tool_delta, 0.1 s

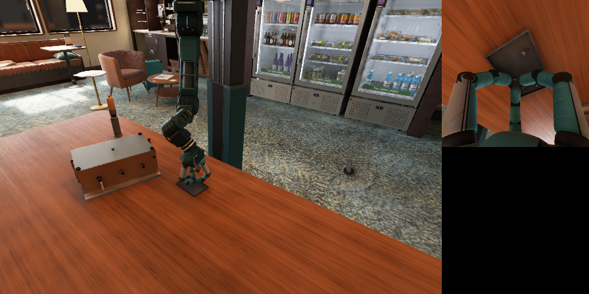R -103 602 768, 0 100 0, -98 0 22, 18, tips 0 -17 137, 15 8 137, -15 9 136. Base. Camera 616, 0 50 87, 100 -1 0

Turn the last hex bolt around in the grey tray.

R500500498500500500501t500500500i500500500m500500500 B500500500
